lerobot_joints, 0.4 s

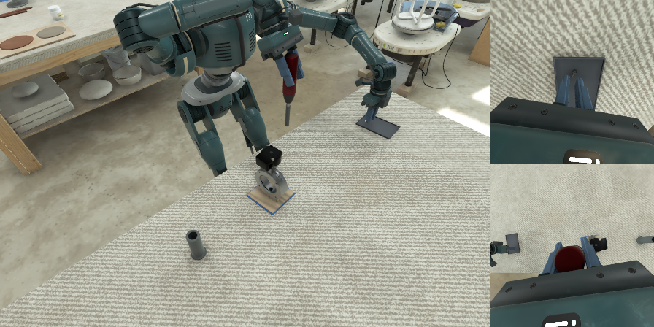R joints 130 32 -100 98 -80 80 -125, 504 -97 421, 49 9 -87, 17 -98 0, 35. L joints 64 57 -76 81 -102 80 -162, 497 382 35, -1 0 -100, 9 100 0, 12. Torso joints 361. Base. Camera 976 -605 836, -56 40 -73, 62 78 -5
{"right_j1.pos": 130.3, "right_j2.pos": 32.0, "right_j3.pos": -100.0, "right_j4.pos": 97.7, "right_j5.pos": -79.6, "right_j6.pos": 79.9, "right_j7.pos": -124.6, "right_grip.pos": 32, "left_j1.pos": 64.1, "left_j2.pos": 57.0, "left_j3.pos": -76.1, "left_j4.pos": 80.6, "left_j5.pos": -102.3, "left_j6.pos": 80.1, "left_j7.pos": -162.0, "left_grip.pos": 11, "t1.pos": 361.3, "forward.pos": 0.0, "left.pos": 0.0, "turn_left.pos": 0.0}

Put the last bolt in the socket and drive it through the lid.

{"right_j1.pos": 130.3, "right_j2.pos": 32.0, "right_j3.pos": -99.9, "right_j4.pos": 97.7, "right_j5.pos": -79.5, "right_j6.pos": 80.0, "right_j7.pos": -124.6, "right_grip.pos": 0, "left_j1.pos": 62.5, "left_j2.pos": 56.1, "left_j3.pos": -76.6, "left_j4.pos": 79.0, "left_j5.pos": -103.0, "left_j6.pos": 77.8, "left_j7.pos": -162.4, "left_grip.pos": 11, "t1.pos": 361.5, "forward.pos": 0.1, "left.pos": 0.0, "turn_left.pos": 0.0}
